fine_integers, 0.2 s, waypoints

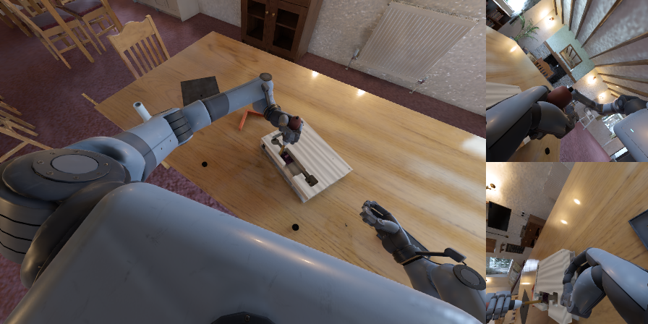R 359 -286 120, 35 94 1, 77 -29 -57, 0, tips 18 39 107, 24 50 109, 6 43 72, -13 41 64. L 434 -9 225, -98 -20 3, -20 98 0, 0, tips 38 -59 105, 24 -37 70, 6 -36 69, -13 -33 63. Base. Head 21 62. Camera 110 23 648, 43 17 -88, 36 -93 0
35934,-28650,12032,-15872,-4974,-10336,0,1761,3917,10743,2419,5003,10869,560,4347,7238,-1319,4064,6420,43357,-877,22500,1578,-15342,1630,0,3822,-5908,10476,2406,-3666,6981,560,-3562,6912,-1251,-3273,6283,0,0,0,3657,10858

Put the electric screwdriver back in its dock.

35906,-28644,12048,-15870,-4979,-10344,0,1784,3964,10721,2423,4961,10844,560,4346,7181,-1321,4063,6429,43282,-382,22273,1569,-15446,1640,0,3719,-6239,10321,2106,-4465,5680,960,-4662,6013,-951,-4373,5277,1,11,0,3657,10858
